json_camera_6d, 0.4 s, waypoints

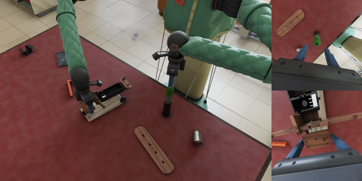R -257 77 1249, 0 67 75, 59 60 -54, 92. L 168 -53 1104, 0 67 74, 27 -71 65, 57. Camera 1057, 0 -67 -74
{"right": {"position": [-0.257, 0.077, 1.249], "rotation": [0.808, -0.439, 0.393, 0.589, 0.603, -0.537], "gripper": 0.092}, "left": {"position": [0.168, -0.053, 1.104], "rotation": [-0.963, -0.202, 0.177, 0.269, -0.713, 0.648], "gripper": 0.057}}

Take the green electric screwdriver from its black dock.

{"right": {"position": [-0.257, 0.076, 1.248], "rotation": [0.808, -0.432, 0.401, 0.589, 0.600, -0.541], "gripper": 0.092}, "left": {"position": [0.168, -0.051, 1.107], "rotation": [-0.965, -0.202, 0.167, 0.262, -0.721, 0.641], "gripper": 0.060}}
